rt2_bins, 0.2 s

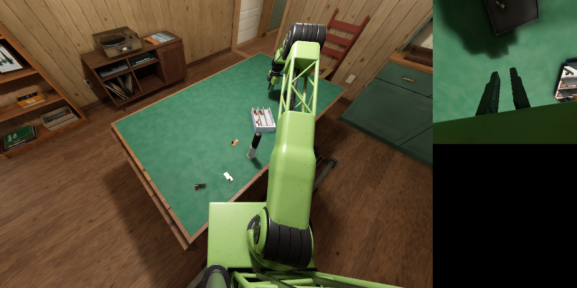R 1060 -229 71, 0 0 -100, -99 -14 0, 21. Base. Head 0 54. Camera 13 193 799, 59 0 -81, 0 -100 0

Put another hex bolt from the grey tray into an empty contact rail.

0 128 128 128 128 128 128 203 144 111 130 128 128
